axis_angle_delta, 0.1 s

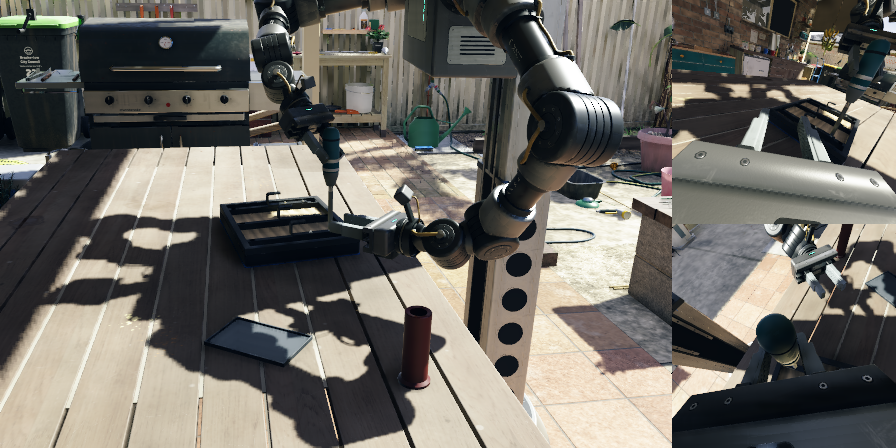R 324 128 214, -52 56 -64, 74 68 0, 36. L 312 323 132, 81 -58 -2, -58 -81 1, 40. Base. Camera 407 1458 543, -7 -94 -34, -100 7 2

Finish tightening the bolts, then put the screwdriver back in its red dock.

right position: 0.1 0.0 -0.2; rotation: 0.61 0.70 -0.38 0.1; gripper: 2.6
left position: 0.0 0.0 0.0
base: 0.0 0.0 0.0
